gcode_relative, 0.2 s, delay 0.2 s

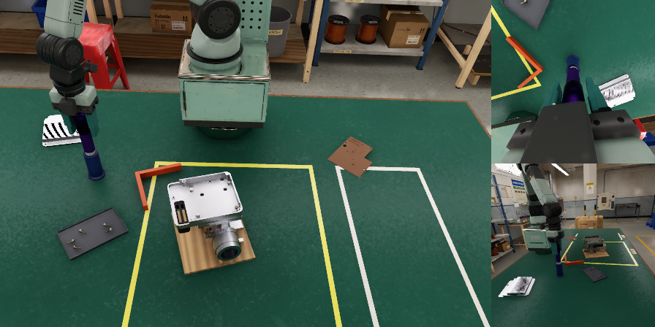R 256 -358 168, -1 0 -100, -12 -99 0, 48. Camera 1090 14 869, -72 4 -70, 1 100 5

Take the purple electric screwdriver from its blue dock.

G91 G1 X-0.3 Y0.9 Z-0.5 A0.0 B0.0 C0.0 S40.3
